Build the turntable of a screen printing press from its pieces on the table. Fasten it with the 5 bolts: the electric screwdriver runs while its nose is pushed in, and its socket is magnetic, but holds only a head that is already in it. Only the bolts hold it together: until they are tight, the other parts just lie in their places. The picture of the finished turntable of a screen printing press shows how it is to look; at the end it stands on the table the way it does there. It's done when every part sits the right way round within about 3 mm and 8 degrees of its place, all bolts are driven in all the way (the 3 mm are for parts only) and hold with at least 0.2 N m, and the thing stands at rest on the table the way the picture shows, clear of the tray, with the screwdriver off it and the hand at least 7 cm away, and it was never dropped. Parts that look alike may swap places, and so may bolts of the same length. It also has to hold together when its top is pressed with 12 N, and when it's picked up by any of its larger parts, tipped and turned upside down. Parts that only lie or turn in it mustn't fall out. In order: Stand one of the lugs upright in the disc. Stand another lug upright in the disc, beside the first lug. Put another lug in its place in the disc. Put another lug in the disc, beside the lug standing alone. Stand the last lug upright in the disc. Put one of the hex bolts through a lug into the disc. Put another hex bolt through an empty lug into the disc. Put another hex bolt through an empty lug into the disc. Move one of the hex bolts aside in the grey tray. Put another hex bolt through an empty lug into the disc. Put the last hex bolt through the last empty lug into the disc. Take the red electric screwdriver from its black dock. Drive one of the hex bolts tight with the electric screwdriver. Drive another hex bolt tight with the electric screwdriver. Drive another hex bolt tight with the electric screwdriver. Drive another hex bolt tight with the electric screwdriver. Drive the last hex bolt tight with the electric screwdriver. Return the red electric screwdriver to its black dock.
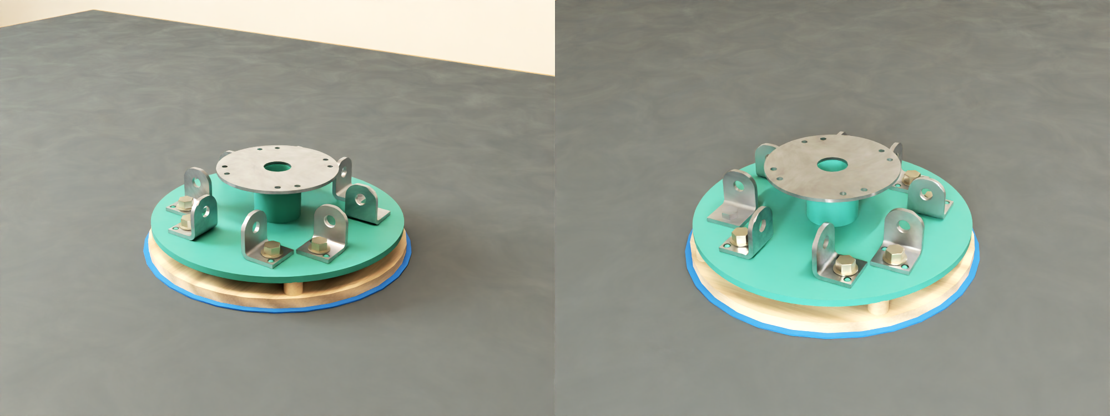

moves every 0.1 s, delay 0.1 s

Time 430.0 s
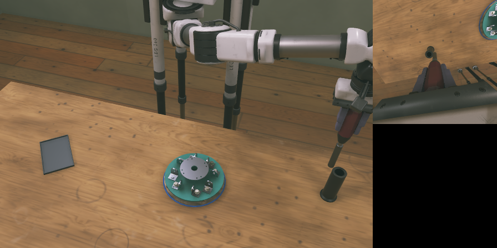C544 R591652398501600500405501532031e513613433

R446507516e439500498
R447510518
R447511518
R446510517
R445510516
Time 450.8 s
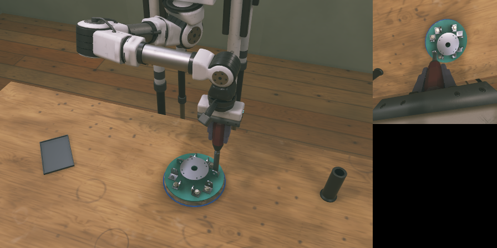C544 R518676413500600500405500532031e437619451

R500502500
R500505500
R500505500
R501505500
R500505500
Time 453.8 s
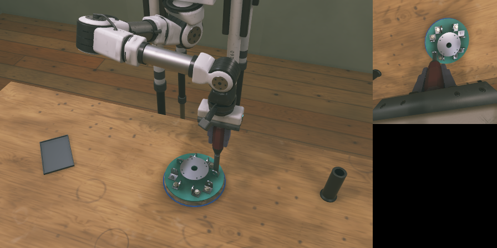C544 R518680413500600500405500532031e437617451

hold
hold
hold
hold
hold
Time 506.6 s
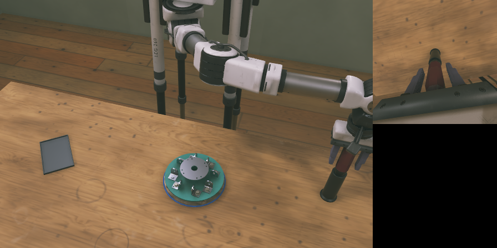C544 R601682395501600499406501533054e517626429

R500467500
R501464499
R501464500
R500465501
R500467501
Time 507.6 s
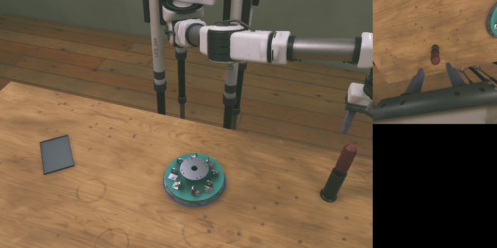C544 R601654396501600499406501533054e522614435

hold
hold
hold
hold
hold
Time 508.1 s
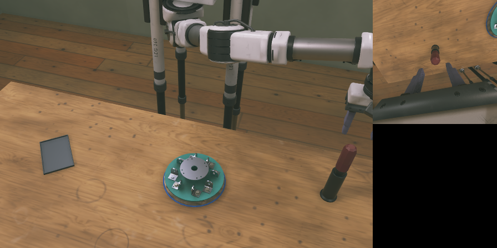C544 R601654396501600499406501533054e522614435

hold
hold
hold
hold
hold
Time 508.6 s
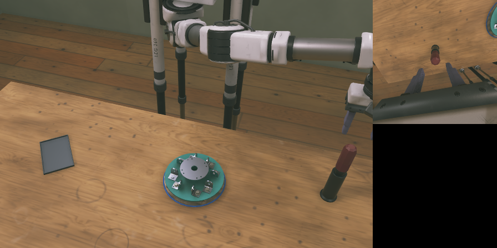C544 R601654396501600499406501533054e522614435

done
